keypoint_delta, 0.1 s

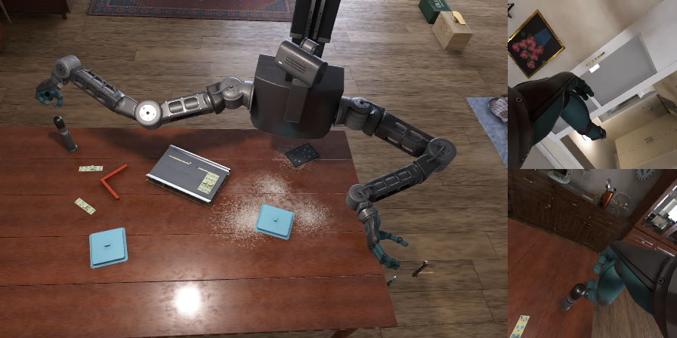R -737 1145 1122, -4 99 -12, -99 -2 14, 7, tips 18 31 107, 18 63 108, 6 44 74, -10 40 66. L 545 1072 488, 83 0 -55, 55 0 83, 75, tips 15 -2 125, 21 -92 126, 4 -92 125, -12 -92 122. Base. Camera 1419, 6 80 59, 100 -8 0

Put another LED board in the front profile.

R503497501496501499487499502t500500499i500500500m500500500r500500501 L500499500503500504498500497t500500500i500500500m500500500r500500500 B500500500
